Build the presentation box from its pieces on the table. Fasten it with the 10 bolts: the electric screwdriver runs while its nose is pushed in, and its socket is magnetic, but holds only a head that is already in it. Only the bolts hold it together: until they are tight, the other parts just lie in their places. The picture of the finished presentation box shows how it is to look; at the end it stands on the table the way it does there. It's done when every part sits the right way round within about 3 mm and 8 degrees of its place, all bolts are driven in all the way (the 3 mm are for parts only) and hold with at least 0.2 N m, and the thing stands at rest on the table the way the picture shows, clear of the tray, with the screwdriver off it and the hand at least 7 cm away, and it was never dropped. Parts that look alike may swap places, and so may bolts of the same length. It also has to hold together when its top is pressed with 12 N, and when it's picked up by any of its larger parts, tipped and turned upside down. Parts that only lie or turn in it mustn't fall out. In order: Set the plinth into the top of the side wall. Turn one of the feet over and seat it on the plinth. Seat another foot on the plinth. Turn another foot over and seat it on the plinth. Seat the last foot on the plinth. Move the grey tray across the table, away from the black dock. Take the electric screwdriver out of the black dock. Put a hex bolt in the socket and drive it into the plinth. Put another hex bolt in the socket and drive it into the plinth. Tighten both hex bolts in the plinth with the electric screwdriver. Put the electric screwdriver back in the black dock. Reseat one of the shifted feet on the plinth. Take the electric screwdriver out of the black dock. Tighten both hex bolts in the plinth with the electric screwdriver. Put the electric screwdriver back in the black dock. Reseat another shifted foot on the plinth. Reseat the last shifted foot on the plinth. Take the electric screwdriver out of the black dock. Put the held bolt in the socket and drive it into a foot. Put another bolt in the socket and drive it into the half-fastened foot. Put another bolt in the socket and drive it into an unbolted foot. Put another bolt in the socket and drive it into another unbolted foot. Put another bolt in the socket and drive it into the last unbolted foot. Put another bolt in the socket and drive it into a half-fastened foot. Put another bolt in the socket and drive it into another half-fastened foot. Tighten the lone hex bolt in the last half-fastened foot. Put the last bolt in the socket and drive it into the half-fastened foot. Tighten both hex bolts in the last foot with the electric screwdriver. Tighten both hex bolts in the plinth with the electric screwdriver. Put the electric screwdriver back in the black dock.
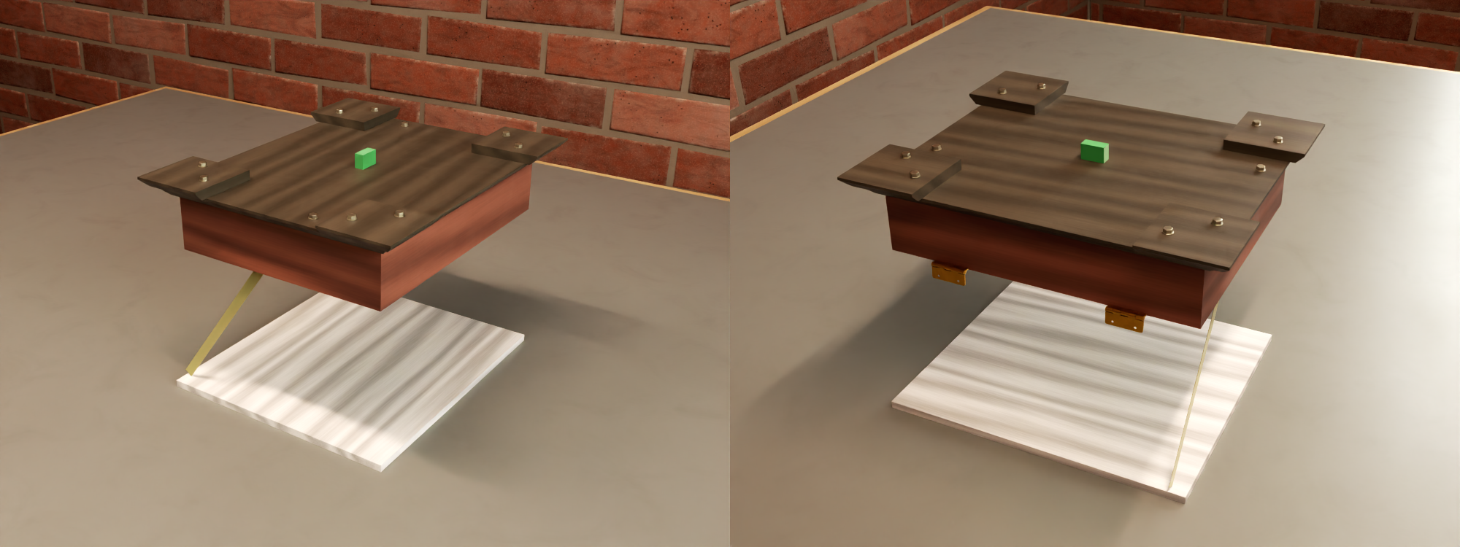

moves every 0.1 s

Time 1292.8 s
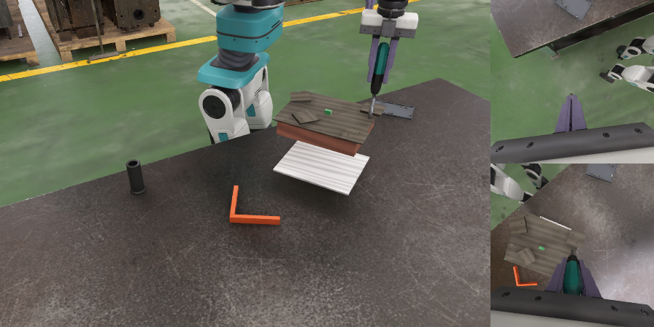C537 R587628509500600500595500469028e514571519 L626640698500600501404500472002e584594755

R499499501500515499500
R499499501500508500500
hold
R500499500501500500500
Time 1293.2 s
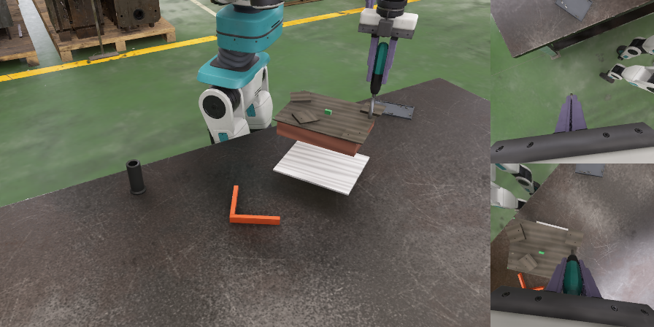C537 R587628509500600499592500460028e513571519 L626640698500600501404500472002e584594755

R500499500501500500500
hold
hold
hold
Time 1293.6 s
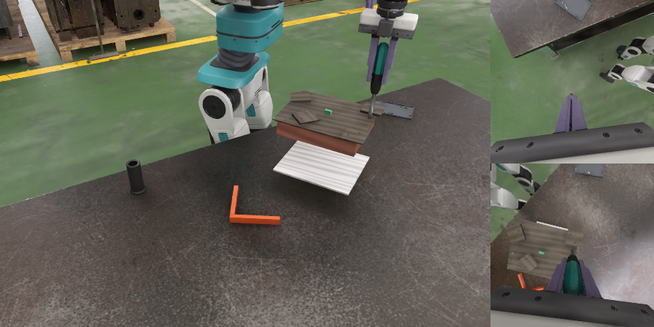C537 R587628509500600500591500460028e513571519 L626640698500600501404500472002e584594755

hold
hold
hold
hold
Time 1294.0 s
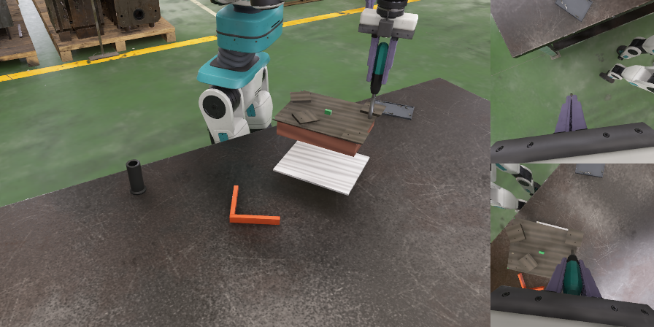C537 R587628509500600500592500460028e513571519 L626640698500600501404500472002e584594755

hold
hold
hold
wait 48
R500499501501488500500
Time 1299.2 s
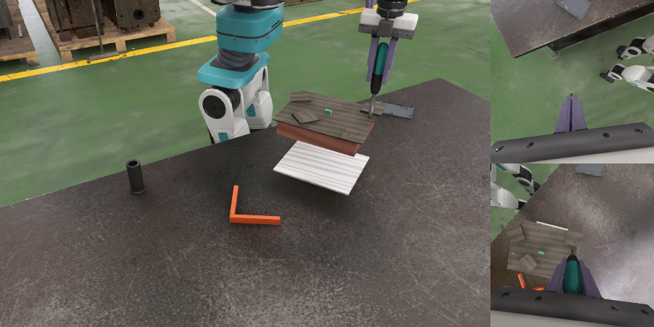C537 R587628509500600500592500460028e513571519 L626640698500600501404500472002e584594755

R501499500501467500500
R501499500500453500500
R501500501500448500500
R500500501501459500500
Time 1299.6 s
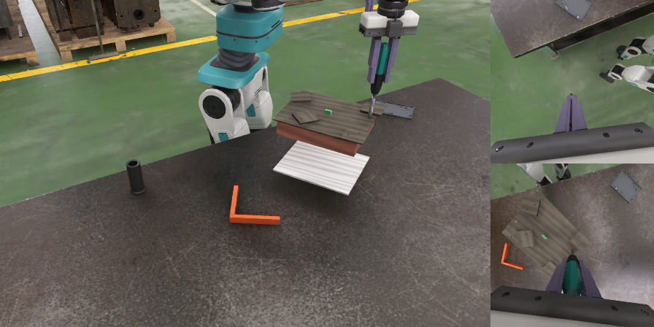C537 R588628509500600500598500522028e514572519 L626640698500600501404500472002e584594755

R500500500501481500500
hold
hold
hold
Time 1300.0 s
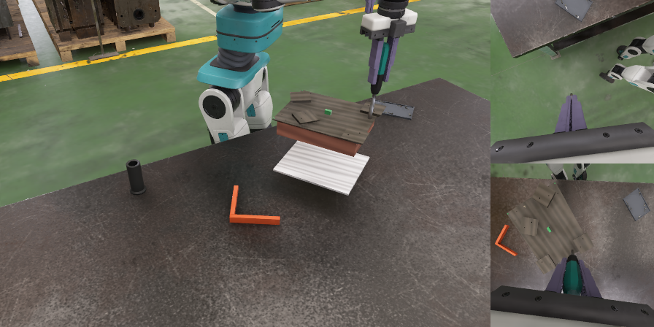C537 R588628509501600500593499538028e514573519 L626640698500600501404500472002e584594755

hold
hold
hold
hold
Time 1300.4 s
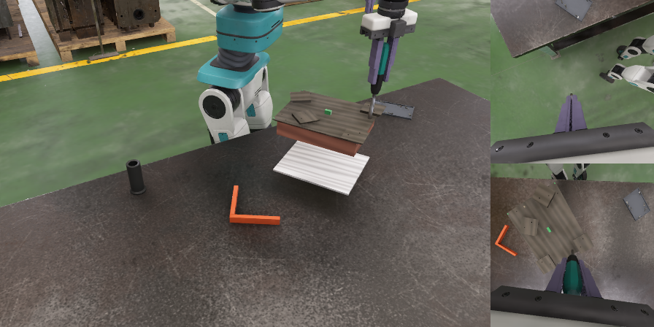C537 R588628509501600500593499538028e514573519 L626640698500600501404500472002e584594755

hold
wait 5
R499500501500495501500
R500500501500475500500
R501500502500456500500e502498501
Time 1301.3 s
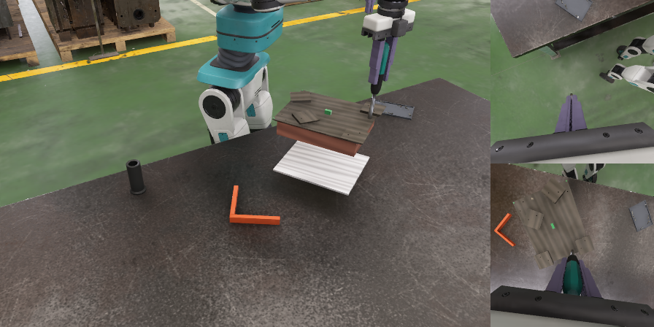C537 R588628510501600500580499560028e514573519 L626640698500600501404500472002e584594755

R502500502500449501500
R502499502500453501500
R501499501501472501500
hold
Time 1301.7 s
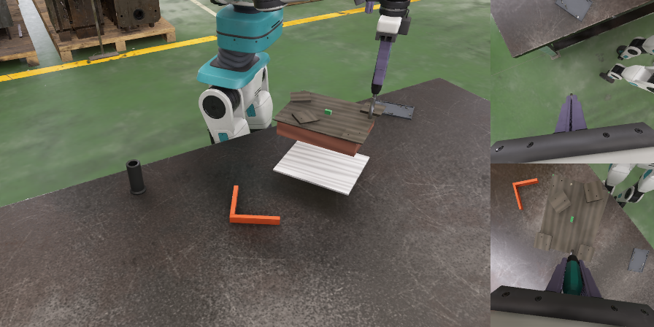C537 R589628510500600500537500593028e515573520 L626640698500600501404500472002e584594755

hold
R499499501500500500500
hold
hold
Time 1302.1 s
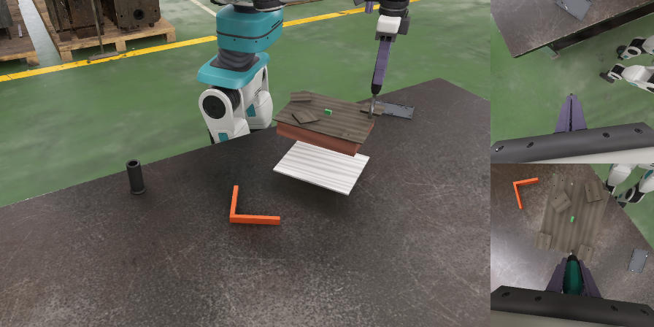C537 R589628510500600500537500593028e515573520 L626640698500600501404500472002e584594755

R500499500
hold
hold
hold
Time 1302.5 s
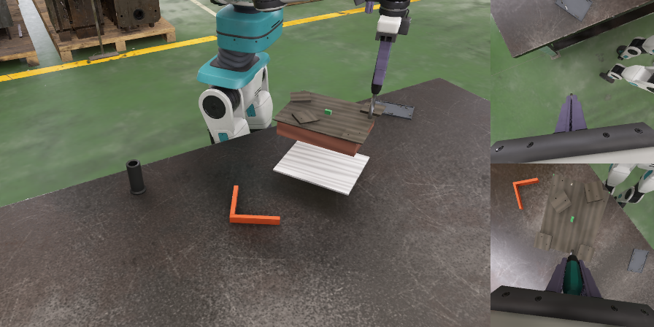C537 R589628510500600500537500593028e515573520 L626640698500600501404500472002e584594755

hold
hold
hold
hold
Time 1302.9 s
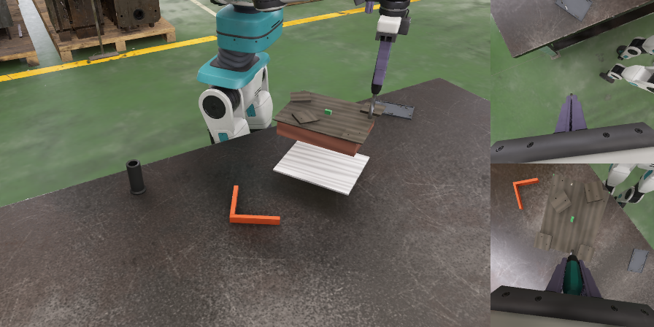C537 R589628510500600500537500593028e515573520 L626640698500600501404500472002e584594755

hold
hold
hold
hold
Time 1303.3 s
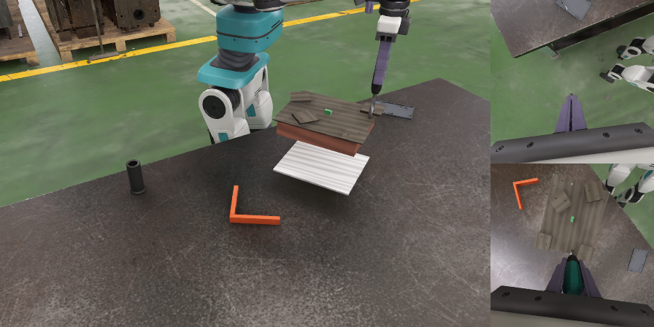C537 R589628510500600500537500593028e515573520 L626640698500600501404500472002e584594755

R500499500500501500500
R499499500500516500500
R499499499500537500500
R498499499500549500500
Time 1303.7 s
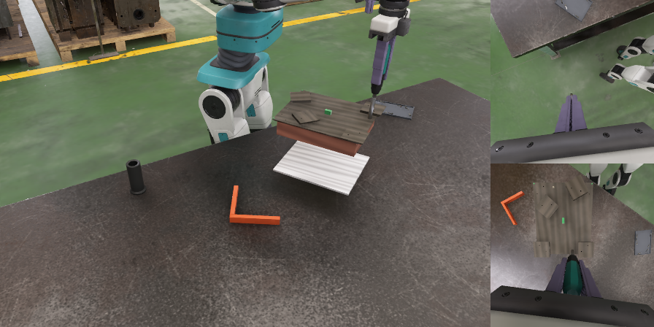C537 R589628510500600500568500573028e515573520 L626640698500600501404500472002e584594755

R498499499500551500500
R499499499500536500500
R500499500501515500500
hold
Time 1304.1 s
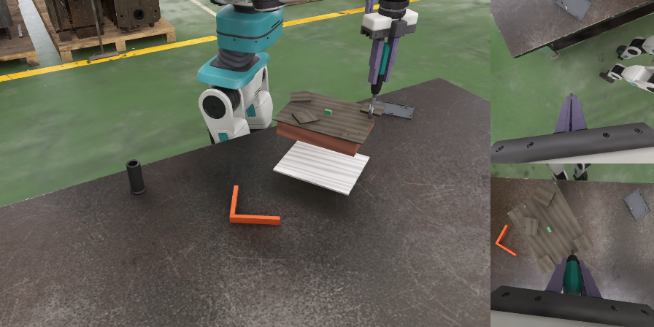C537 R588628509500600500593500538028e514573519 L626640698500600501404500472002e584594755

R500499501500500500500
hold
hold
hold
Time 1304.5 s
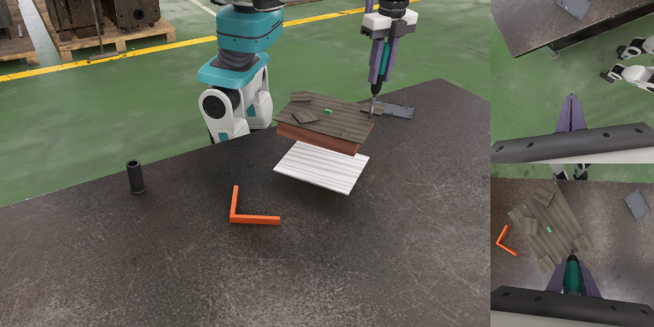C537 R588628510500600500592500538028e514573519 L626640698500600501404500472002e584594755

hold
hold
hold
hold
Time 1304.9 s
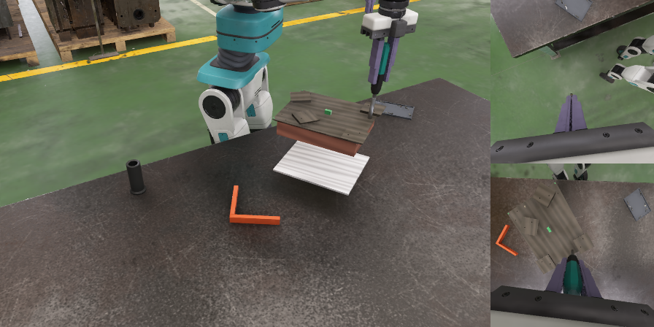C537 R588628510500600500592500538028e514573519 L626640698500600501404500472002e584594755

hold
hold
hold
hold
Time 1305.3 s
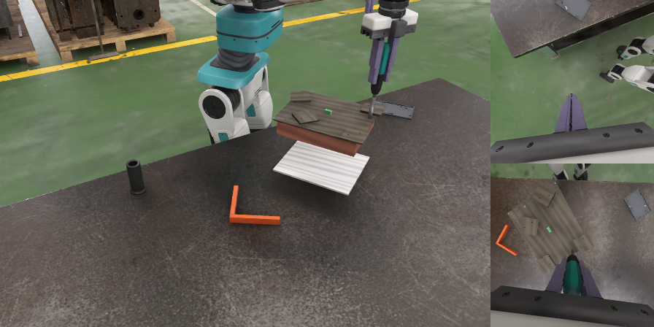C537 R588628510500600500592500538028e514573519 L626640698500600501404500472002e584594755

hold
R500499500501511500500
R499499500500532500500e498496499
R498499500500546500500
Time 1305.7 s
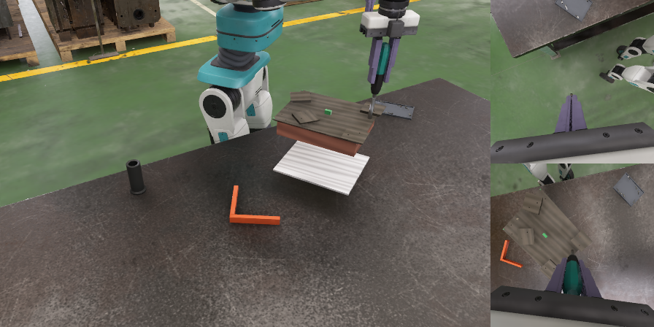C537 R588628509500600500600500507028e514572519 L626640698500600501404500472002e584593755

R498499501500551499500
R498499501500542500500
R500499501500521500500
hold
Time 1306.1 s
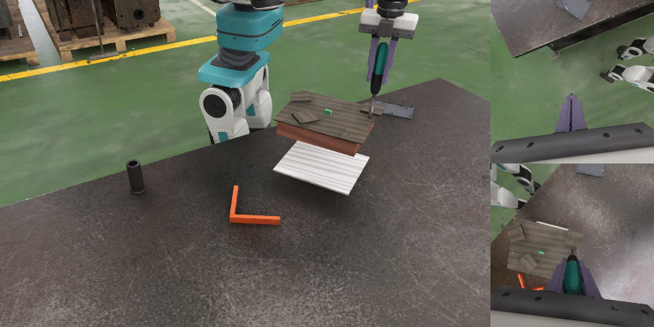C537 R587628509500600500592500460028e513572519 L626640698500600501404500472002e584593756

hold
hold
hold
hold
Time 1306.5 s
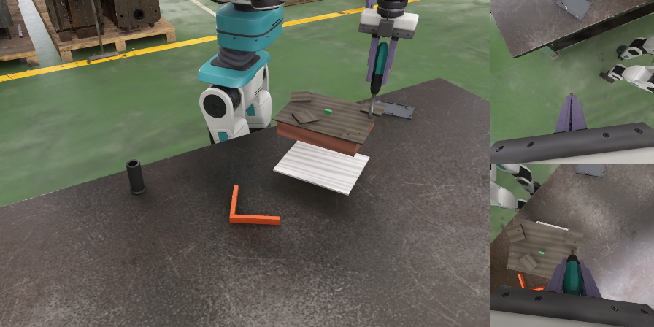C537 R587628509500600500592500460028e514572519 L626640698500600501404500472002e584593756

hold
hold
hold
hold
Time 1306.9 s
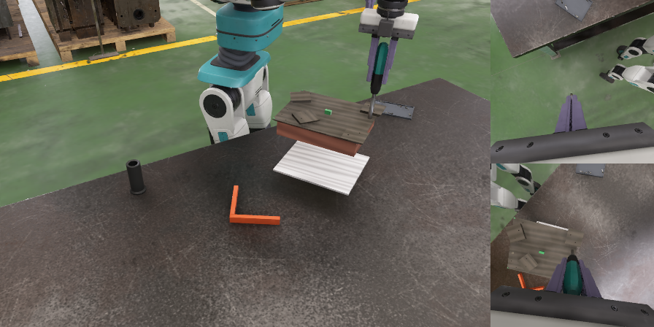C537 R587628509500600500592500460028e514572519 L626640698500600501404500472002e584593756

hold
hold
hold
hold
